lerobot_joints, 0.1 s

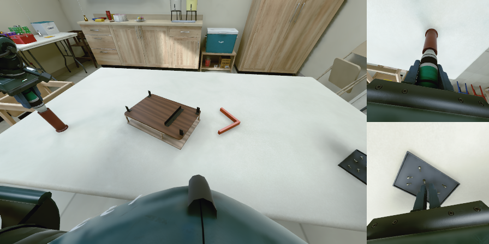R joints 76 86 -82 72 -89 84 89, 374 -632 36, 0 0 -100, -97 23 0, 7. L joints 116 74 -111 71 -105 94 -96, 442 637 158, 0 34 -94, -100 0 0, 37. Torso joints 269. Base. Head 6 45. Camera 110 8 439, 70 7 -71, 10 -99 0
{"right_j1.pos": 76.1, "right_j2.pos": 86.1, "right_j3.pos": -82.4, "right_j4.pos": 71.6, "right_j5.pos": -89.0, "right_j6.pos": 83.8, "right_j7.pos": 88.8, "right_grip.pos": 6, "left_j1.pos": 115.7, "left_j2.pos": 74.1, "left_j3.pos": -111.2, "left_j4.pos": 70.6, "left_j5.pos": -104.8, "left_j6.pos": 93.8, "left_j7.pos": -96.3, "left_grip.pos": 34, "t1.pos": 268.7, "forward.pos": 0.0, "left.pos": 0.0, "turn_left.pos": 0.0, "pan.pos": 6.0, "tilt.pos": 44.9}

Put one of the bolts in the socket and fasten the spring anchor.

{"right_j1.pos": 75.9, "right_j2.pos": 85.9, "right_j3.pos": -82.5, "right_j4.pos": 71.4, "right_j5.pos": -89.0, "right_j6.pos": 83.6, "right_j7.pos": 88.7, "right_grip.pos": 8, "left_j1.pos": 115.7, "left_j2.pos": 74.1, "left_j3.pos": -111.2, "left_j4.pos": 70.6, "left_j5.pos": -104.8, "left_j6.pos": 93.8, "left_j7.pos": -96.3, "left_grip.pos": 0, "t1.pos": 268.7, "forward.pos": 0.0, "left.pos": -0.1, "turn_left.pos": 0.0, "pan.pos": 6.2, "tilt.pos": 45.1}
